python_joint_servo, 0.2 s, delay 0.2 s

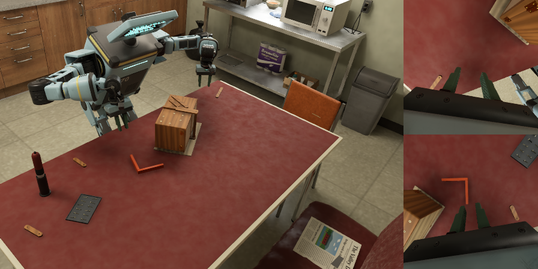R joints 136 69 -92 120 91 -89 -119, 476 -331 222, 25 0 -97, -17 -98 -5, 23. L joints 114 75 -73 128 96 -99 14, 390 344 175, 0 0 -100, -63 -77 0, 46. Torso joints 363. Base. Camera 1563 -1131 1174, -50 64 -59, 75 66 8
right.servo_j([2.373, 1.203, -1.601, 2.092, 1.581, -1.558, -2.071])
right.gripper.move(0.023)
left.servo_j([1.992, 1.316, -1.280, 2.234, 1.668, -1.732, 0.236])
left.gripper.move(0.046)
torso.move(0.363)
base.move(0.000, 0.000, 0.000)

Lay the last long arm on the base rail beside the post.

left.servo_j([1.889, 1.564, -1.289, 2.184, 1.615, -1.627, -0.204])
